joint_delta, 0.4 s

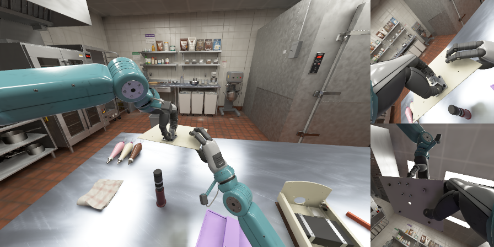R joints 17 15 -13 123 38 4 -27, 544 -141 363, 95 30 3, -6 9 99, 25, tips 15 27 124, 21 67 125, 4 67 125. L joints 125 14 -93 84 87 -60 42, 554 -60 393, 9 -9 -99, -80 58 -13, 30, tips 16 -23 124, 18 -68 125, 4 -69 125. Torso joints 267. Base. Head -13 24. Camera 175 -22 596, 89 -21 -41, -23 -97 0

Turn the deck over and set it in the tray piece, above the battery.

R456509514546499497502501t500500500i500500500m500500500 L502503501505496502505485t503459483i502527489m501517493 E500501
